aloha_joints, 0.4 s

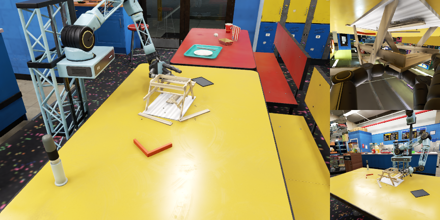R joints -74 63 -28 119 -47 63 73, 502 137 123, 39 -91 -14, 92 39 -1, 0, tips 0 -13 158, 30 111 167, 0 10 160, -30 111 168. Torso joints 509. Base. Camera 729 -1325 729, -13 86 -49, 99 14 -1
[-1.296, 1.098, -0.482, 2.082, -0.820, 1.105, 1.267, 0.00, 0.000, -0.013, 0.158, 0.030, 0.111, 0.167, 0.000, 0.010, 0.160, -0.030, 0.111, 0.168, 0.509, 0.000, 0.000, 0.000]

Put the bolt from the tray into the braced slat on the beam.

[-1.295, 1.104, -0.480, 2.080, -0.818, 1.103, 1.270, 0.00, 0.000, -0.011, 0.156, 0.030, 0.111, 0.167, 0.000, 0.008, 0.159, -0.030, 0.111, 0.168, 0.509, 0.000, 0.000, 0.000]
